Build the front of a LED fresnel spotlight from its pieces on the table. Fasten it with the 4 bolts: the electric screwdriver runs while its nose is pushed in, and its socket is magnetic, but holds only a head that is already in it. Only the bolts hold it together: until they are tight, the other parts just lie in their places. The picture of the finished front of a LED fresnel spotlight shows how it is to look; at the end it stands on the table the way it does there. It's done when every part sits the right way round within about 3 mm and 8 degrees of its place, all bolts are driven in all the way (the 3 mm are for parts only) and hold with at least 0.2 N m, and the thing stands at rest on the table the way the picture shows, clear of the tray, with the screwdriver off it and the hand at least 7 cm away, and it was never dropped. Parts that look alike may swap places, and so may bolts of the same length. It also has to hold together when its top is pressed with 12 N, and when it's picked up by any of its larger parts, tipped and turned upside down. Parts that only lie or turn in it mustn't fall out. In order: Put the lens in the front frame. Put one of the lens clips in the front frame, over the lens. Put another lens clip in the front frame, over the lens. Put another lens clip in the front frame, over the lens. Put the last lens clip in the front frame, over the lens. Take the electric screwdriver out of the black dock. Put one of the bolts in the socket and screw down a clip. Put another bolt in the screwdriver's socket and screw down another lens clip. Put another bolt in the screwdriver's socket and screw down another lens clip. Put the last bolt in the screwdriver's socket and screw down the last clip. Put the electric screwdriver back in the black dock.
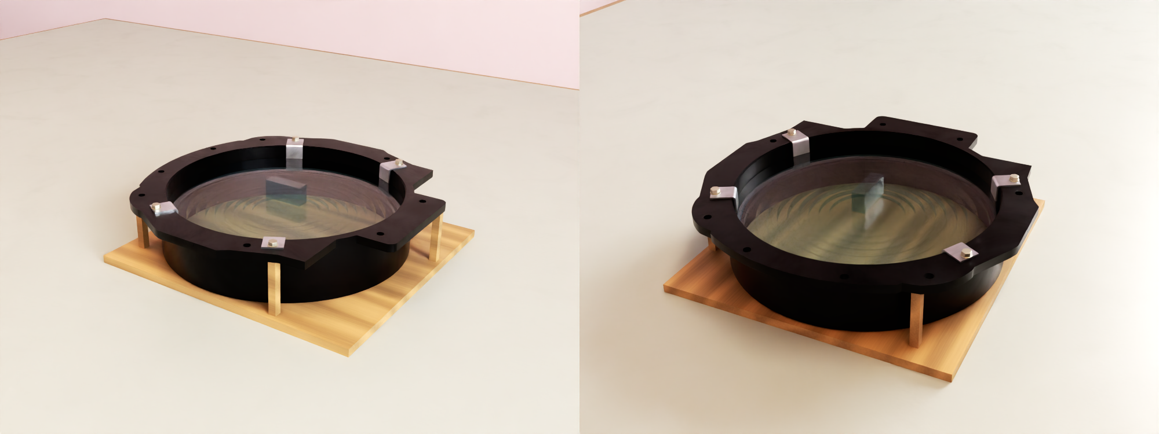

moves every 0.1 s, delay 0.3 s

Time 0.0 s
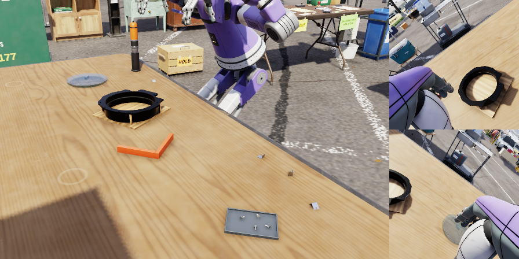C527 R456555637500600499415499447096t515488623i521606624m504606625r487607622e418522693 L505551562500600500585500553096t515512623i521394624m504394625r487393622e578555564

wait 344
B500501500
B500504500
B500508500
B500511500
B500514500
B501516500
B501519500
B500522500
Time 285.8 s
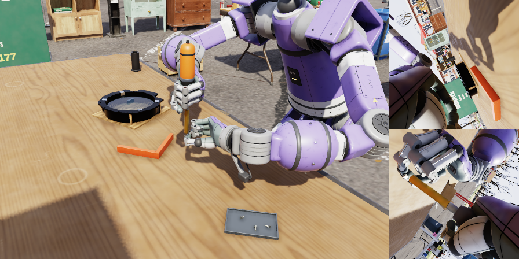C527 R489578435438516423578521442000t536565602i520536572m505533572r491529568e485579556 L496608448404522515485501401000t517460606i519447608m507457569r490459561e609591428

L501500502501485501500
L501499502501489501500
L501499502500493501500
L501500501500496501500
hold
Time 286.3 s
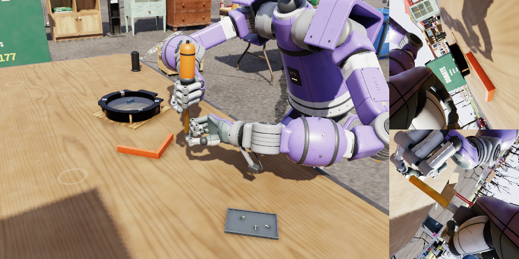C527 R489578435438516423578521442000t536565602i520536571m506533572r491529568e485579556 L496608448403520488512502401000t517460606i519447608m507457569r490459561e618594431

L500500500
Rm500509485
hold
hold
hold
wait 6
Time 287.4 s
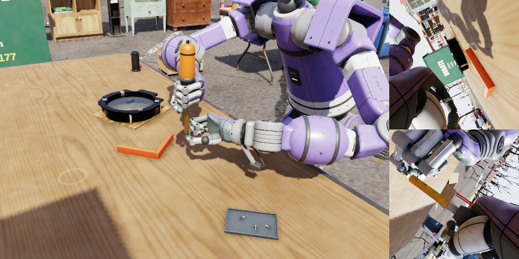C527 R489578436438516423578521442000t536565602i520536571m506533572r491529568e485579556 L497607448403519484517502401000t517460606i519447608m507457569r490459561e620594431

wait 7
Rm499509485
Rr500511482
L500499501497499498500
L500497501495498497500
L501495501496498498500
Rm500509485 L501497501497498499500
Rt497508495 L501498501
hold
hold
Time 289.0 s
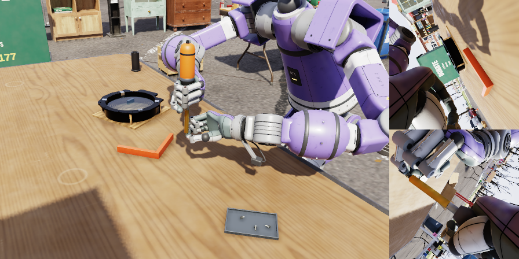C527 R489578436438516423578521442000t536565602i520536571m505533572r492529568e485579556 L497606448404521480519497402000t517460606i519447608m507457569r490459561e620590428

L500499500
L500498500
hold
Rm501509485r499511483
hold
hold
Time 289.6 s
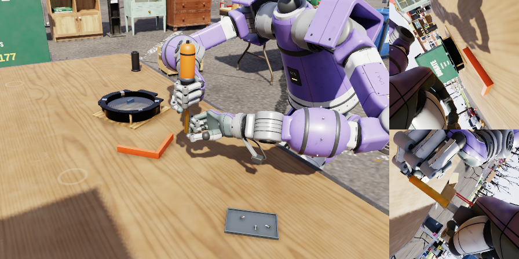C527 R489578435438516423578521442000t536565602i520536571m505533572r492529568e485579556 L497606448404521480520496402000t517460606i519447608m507457569r490459561e620588427

hold
hold
Rt498507495
hold
hold
hold
Rm500509485
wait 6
Rt498507496
